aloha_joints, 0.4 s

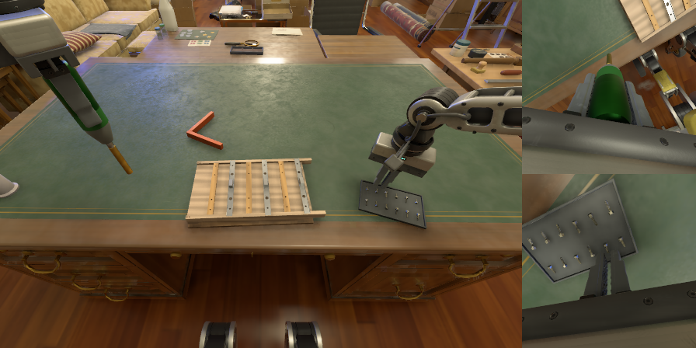R joints 99 54 -122 96 -87 65 -110, 449 -301 34, 0 1 -100, 50 86 0, 7. L joints 105 59 -81 110 -74 108 9, 390 256 280, 0 -1 -100, -71 -70 0, 38. Torso joints 352. Base. Head 0 50. Camera 117 0 461, 64 0 -77, 0 -100 0
[1.837, 1.023, -1.408, 1.912, -1.297, 1.884, 0.157, 0.34, 1.730, 0.950, -2.136, 1.683, -1.511, 1.128, -1.922, 0.06, 0.352, 0.000, 0.000, 0.000, -0.002, 0.872]

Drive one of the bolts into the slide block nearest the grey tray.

[1.846, 1.019, -1.404, 1.906, -1.289, 1.894, 0.159, 0.00, 1.738, 0.938, -2.185, 1.684, -1.516, 1.075, -1.985, 0.08, 0.349, 0.000, 0.000, 0.000, -0.001, 0.872]
